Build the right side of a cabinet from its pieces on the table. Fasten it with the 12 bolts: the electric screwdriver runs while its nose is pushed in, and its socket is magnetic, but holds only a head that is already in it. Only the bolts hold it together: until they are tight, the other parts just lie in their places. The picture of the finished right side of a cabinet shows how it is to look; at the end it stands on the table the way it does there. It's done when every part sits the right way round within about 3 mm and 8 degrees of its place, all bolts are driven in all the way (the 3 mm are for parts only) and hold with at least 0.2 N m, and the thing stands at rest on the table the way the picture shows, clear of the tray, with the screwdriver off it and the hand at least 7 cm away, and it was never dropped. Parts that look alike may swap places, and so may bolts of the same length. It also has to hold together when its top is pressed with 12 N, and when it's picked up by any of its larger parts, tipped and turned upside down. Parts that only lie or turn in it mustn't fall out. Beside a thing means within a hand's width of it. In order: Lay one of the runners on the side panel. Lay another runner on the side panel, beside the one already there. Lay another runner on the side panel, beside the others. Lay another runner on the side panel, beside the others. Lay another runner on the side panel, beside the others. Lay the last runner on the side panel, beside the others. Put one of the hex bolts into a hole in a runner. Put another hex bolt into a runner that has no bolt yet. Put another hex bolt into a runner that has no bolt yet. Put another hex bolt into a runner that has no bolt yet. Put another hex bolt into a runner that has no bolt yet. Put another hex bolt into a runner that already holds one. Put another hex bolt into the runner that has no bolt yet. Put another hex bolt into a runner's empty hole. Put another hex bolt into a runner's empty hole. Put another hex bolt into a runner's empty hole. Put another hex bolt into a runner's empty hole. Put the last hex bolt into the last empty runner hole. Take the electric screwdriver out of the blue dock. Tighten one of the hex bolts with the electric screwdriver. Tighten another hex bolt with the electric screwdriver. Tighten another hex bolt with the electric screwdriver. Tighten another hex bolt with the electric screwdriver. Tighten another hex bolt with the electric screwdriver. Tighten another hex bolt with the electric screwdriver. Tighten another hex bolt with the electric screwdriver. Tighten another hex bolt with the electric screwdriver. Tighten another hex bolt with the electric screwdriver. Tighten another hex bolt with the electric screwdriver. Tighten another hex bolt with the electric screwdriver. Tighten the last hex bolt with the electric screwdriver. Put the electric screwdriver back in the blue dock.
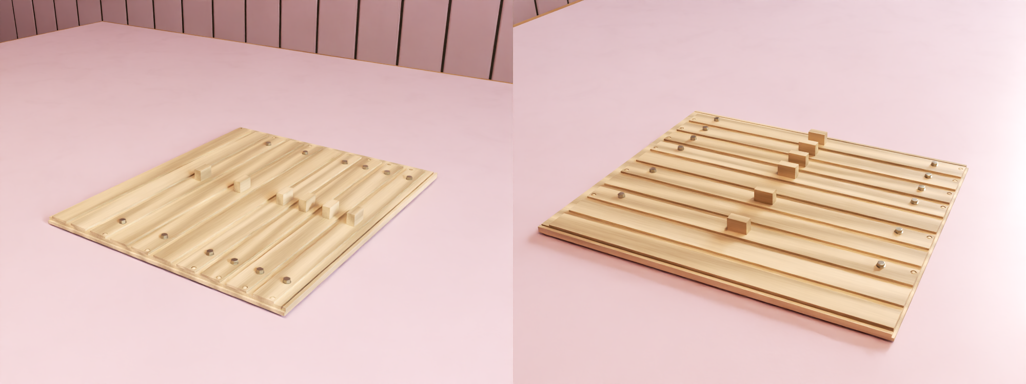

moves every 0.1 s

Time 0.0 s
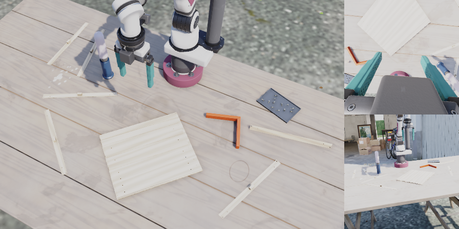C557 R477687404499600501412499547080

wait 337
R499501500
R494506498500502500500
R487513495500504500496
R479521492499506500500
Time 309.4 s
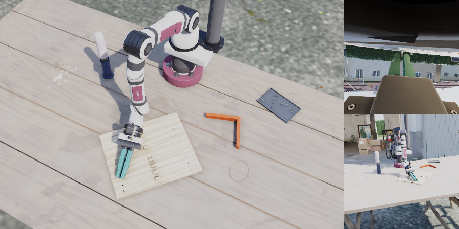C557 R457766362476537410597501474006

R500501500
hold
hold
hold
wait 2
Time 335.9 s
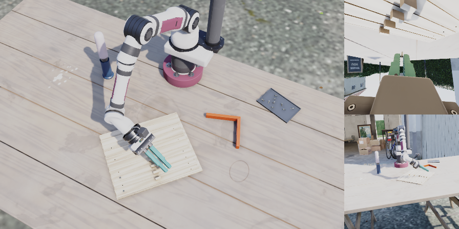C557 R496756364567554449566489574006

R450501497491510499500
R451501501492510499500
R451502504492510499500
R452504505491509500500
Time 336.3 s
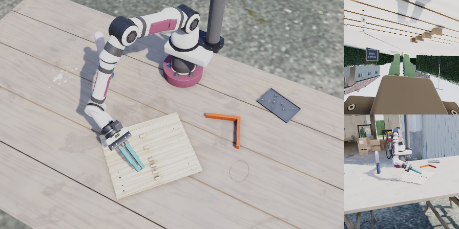C557 R476756365560546435575495566006

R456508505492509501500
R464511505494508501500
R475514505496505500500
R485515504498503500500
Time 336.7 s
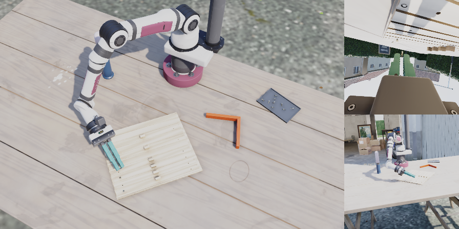C557 R458760367552538423582503557006

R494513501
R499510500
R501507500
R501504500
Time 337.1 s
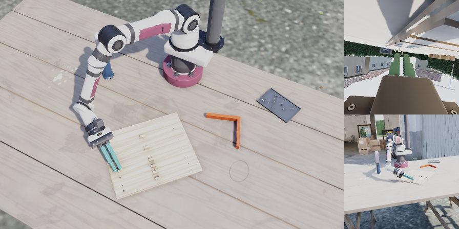C557 R455765368550537422583503555006

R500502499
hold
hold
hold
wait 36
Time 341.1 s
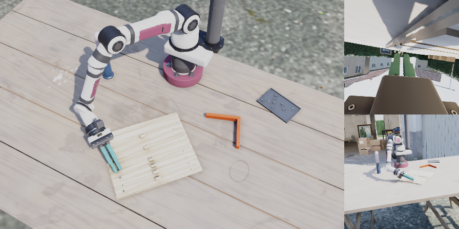C557 R455766368550537422583503555006

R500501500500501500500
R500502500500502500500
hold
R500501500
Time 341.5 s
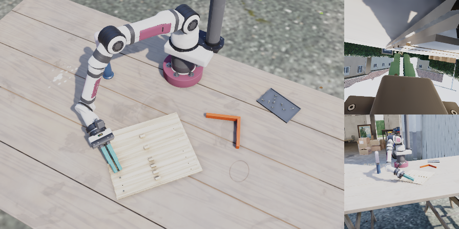C557 R455766368549537421584503554006

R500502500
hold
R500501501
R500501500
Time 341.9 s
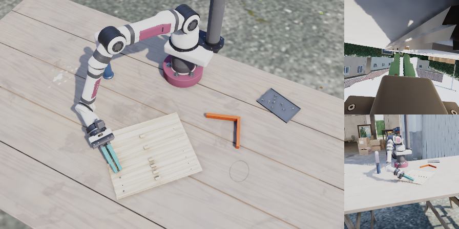C557 R455767368549537421584503554006

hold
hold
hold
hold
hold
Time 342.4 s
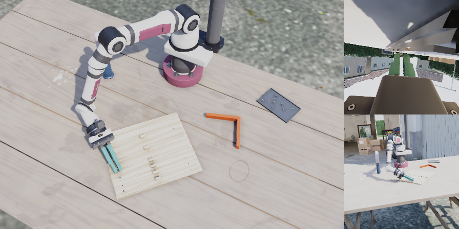C557 R455767368549537421584503554006

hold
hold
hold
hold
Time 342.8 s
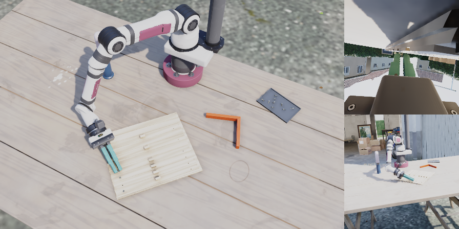C557 R455767368549537421584503554006

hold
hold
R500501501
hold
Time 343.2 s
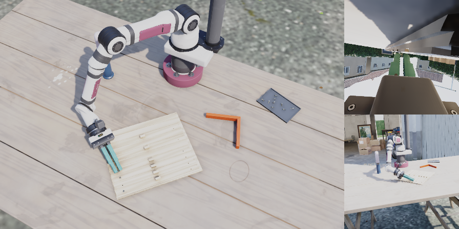C557 R455767368549537421584503554006

R499501500
hold
R500501500500500500514
R500501500500500500507
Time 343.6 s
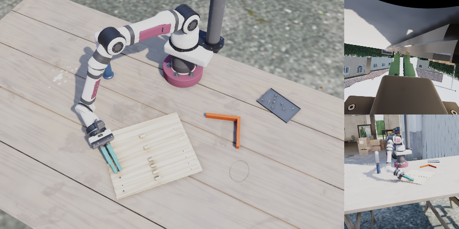C557 R455767368549537421584503554006

hold
hold
hold
hold
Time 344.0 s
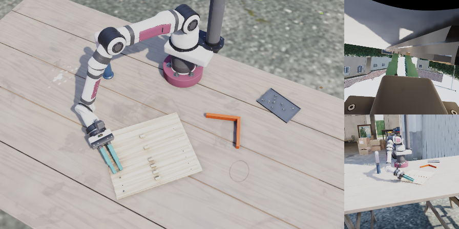C557 R455767368549537421584503554013

hold
hold
hold
hold
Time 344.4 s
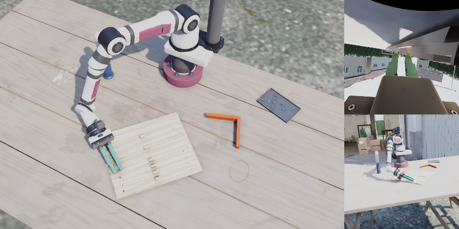C557 R455767368549537421584503554013

hold
hold
hold
hold
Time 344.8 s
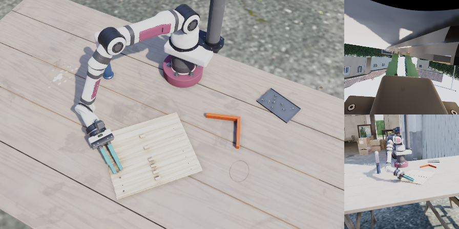C557 R455767368549537421584503554013

hold
hold
hold
hold
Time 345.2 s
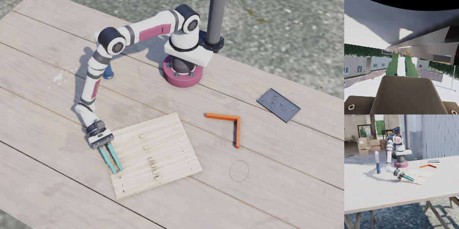C557 R455767368549537421584503554013

hold
hold
hold
hold
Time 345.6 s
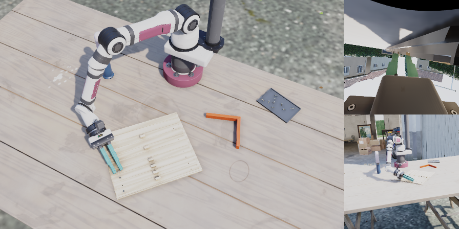C557 R455767368549537421584503554013

hold
hold
hold
hold
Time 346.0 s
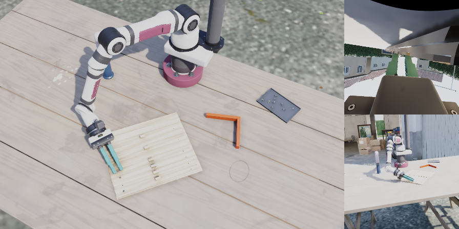C557 R455767368549537421584503554013

hold
hold
hold
hold
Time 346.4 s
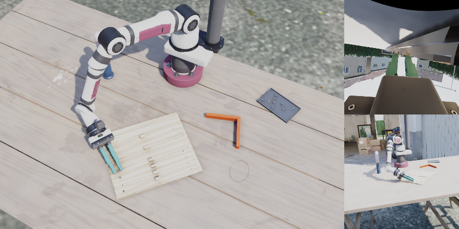C557 R455767368549537421584503554013

hold
hold
hold
hold
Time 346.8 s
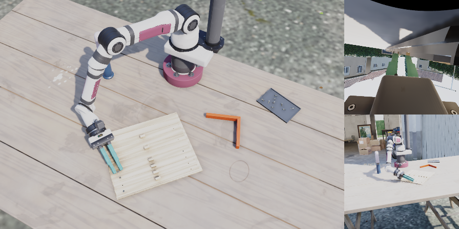C557 R455767368549537421584503554013

hold
hold
hold
hold
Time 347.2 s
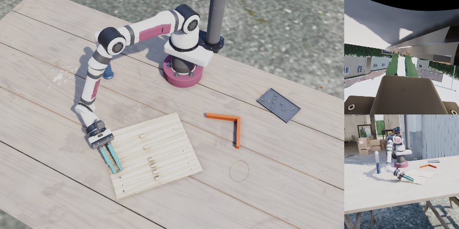C557 R455767368549537421584503554013

hold
hold
hold
hold
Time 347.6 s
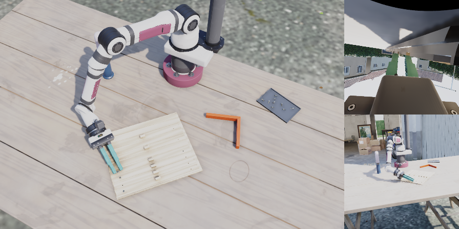C557 R455767368549537421584503554013

hold
hold
hold
hold
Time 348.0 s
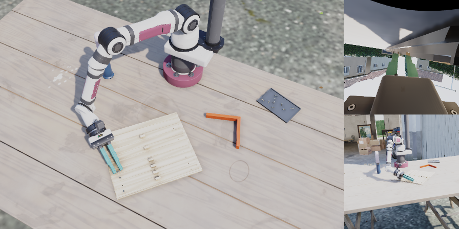C557 R455767368549537421584503554013

hold
hold
hold
hold
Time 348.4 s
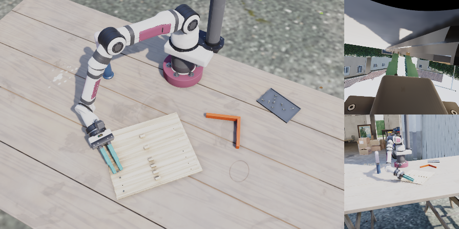C557 R455767368549537421584503554013

hold
hold
hold
hold
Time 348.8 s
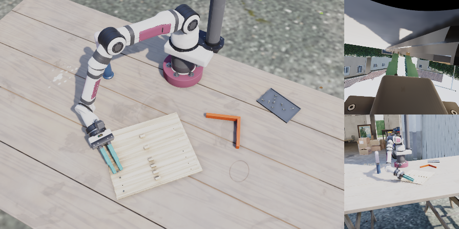C557 R455767368549537421584503554013

hold
hold
hold
hold
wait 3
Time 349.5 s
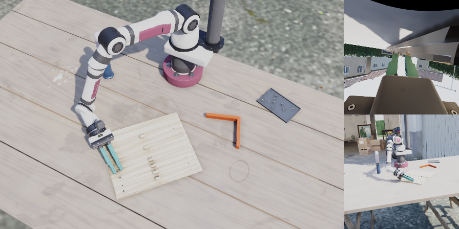C557 R455767368549537421584503554013

hold
hold
hold
R500498500
R501491500
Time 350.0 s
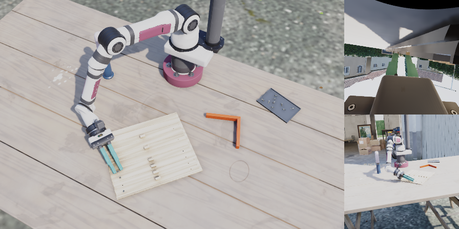C557 R455767368549537421584503554013

R505485499500499500500
R512484497501497501500
R522485496502495502500
R534488495503492503500
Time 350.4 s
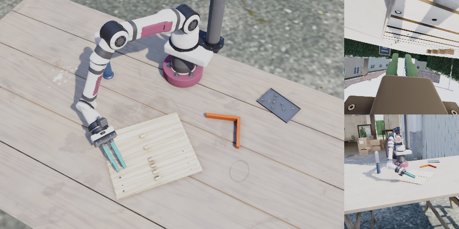C557 R460761367551539424582504557013

R544491495504489505500
R548494496504488505500
R550496497504487505500
R552497499504486506500
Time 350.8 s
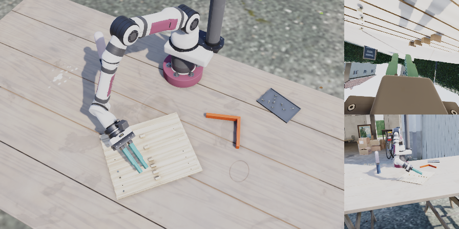C557 R478758365558547434573506568013

R553499502504486506500
R551500506504486506500
R550501508504486507500
R550501511503485507500
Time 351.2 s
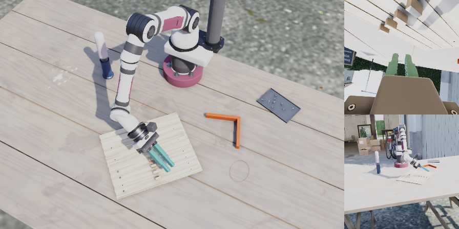C557 R501757366565557450557508582013

R550500514503485507500
R550499517503485507500
R549499520503484508500
R547500523502483508500
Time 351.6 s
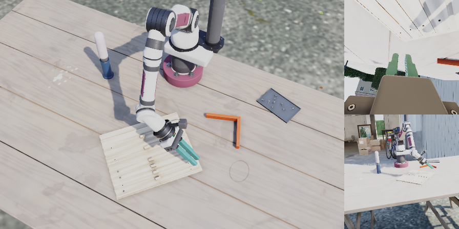C557 R525757374566569469533510594013

R544500526502483508500
R543500527501483509500
R544500528501482510500
R542500530501480510500
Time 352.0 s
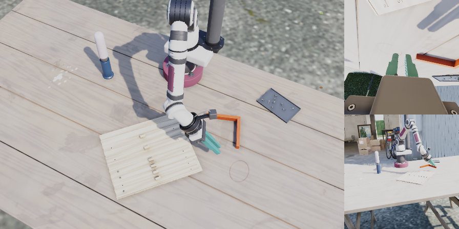C557 R545757385561578487507511599013

R540501532500479510500
R539501533499478511500
R538501533498477512500
R538501532497476512500
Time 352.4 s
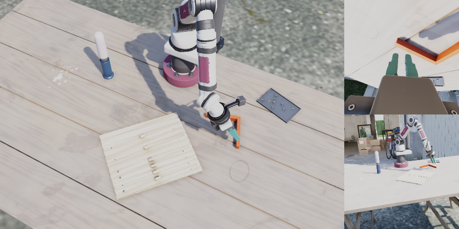C557 R562758399547588503473512596013

R538501532496476512500
R538501531495475512500
R538501530494474512500
R538502530493473512500
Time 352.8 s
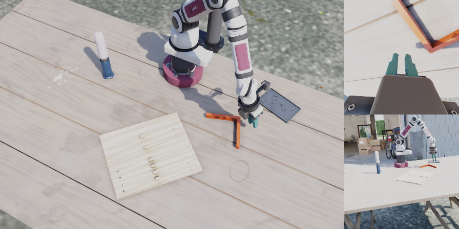C557 R579758413526596509438510578013

R539502530492473511500
R539502530492475510500
R537502529492477508500
R531503528492479507500
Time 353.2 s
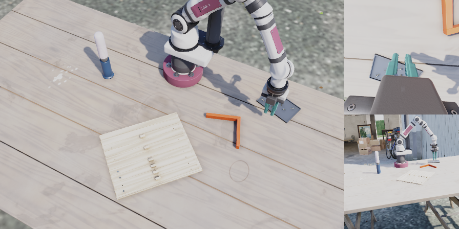C557 R596759426508600503412505548013

R528504528492480506500
R528506531491479505500
R526508530491480504500
R520512524494485503500
